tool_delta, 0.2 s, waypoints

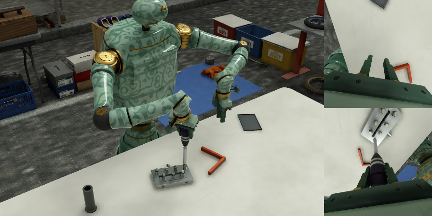R 89 918 1240, 15 94 31, -89 0 45, 37. L 274 1009 1492, 0 100 0, 30 0 -95, 32. Base. Camera 1132, -1 54 84, 100 1 0

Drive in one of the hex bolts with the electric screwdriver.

R501500505500500500490 L500500500 B500500500
